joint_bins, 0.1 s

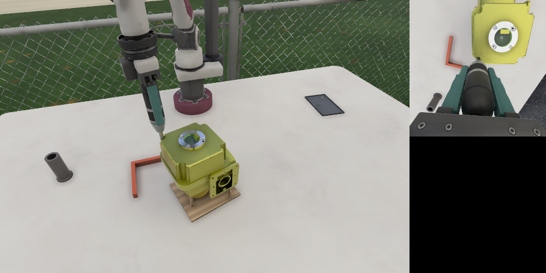R joints 20 29 74 -27 92 29, 426 -148 264, 1 3 -100, 97 23 2, 35. Camera 866 -125 561, -74 15 -65, 22 97 -4

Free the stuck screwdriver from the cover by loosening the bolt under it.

128 128 128 128 129 128 1
